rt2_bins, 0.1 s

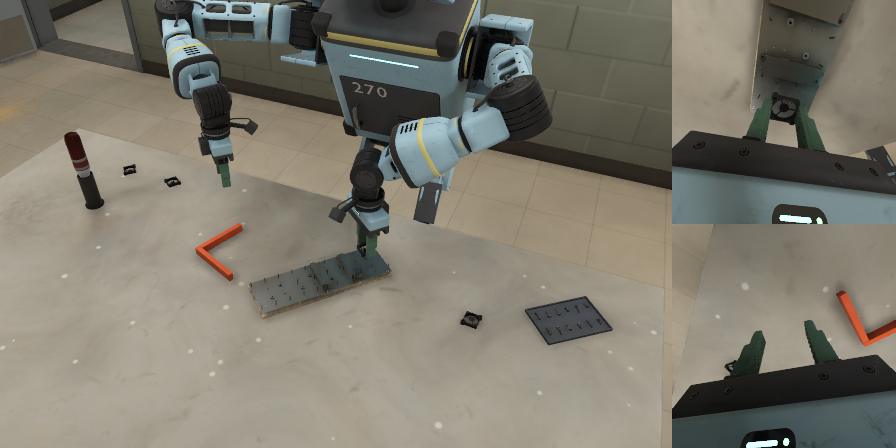R 403 -329 102, 0 0 -100, 71 71 -1, 54. L 467 87 65, 0 1 -100, -65 -76 -1, 31. Base. Camera 1364 418 921, -70 -32 -64, -41 91 0

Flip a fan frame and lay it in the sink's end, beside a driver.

0 128 128 128 128 128 128 131 128 128 126 128 128 128 255 128 128 128
